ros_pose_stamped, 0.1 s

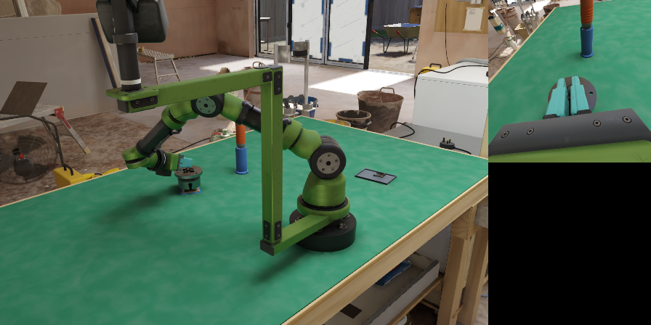R 473 86 97, 23 -89 -39, -97 -26 3, 11. Camera -605 806 596, 69 -62 -37, -67 -74 -3
pose: {position: {x: 0.4734, y: 0.0856, z: 0.0974}, orientation: {x: 0.664, y: -0.502, z: 0.432, w: 0.346}}
gripper: {position: 0.0105}

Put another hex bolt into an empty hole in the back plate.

pose: {position: {x: 0.4748, y: 0.0845, z: 0.0956}, orientation: {x: 0.662, y: -0.502, z: 0.436, w: 0.347}}
gripper: {position: 0.0001}
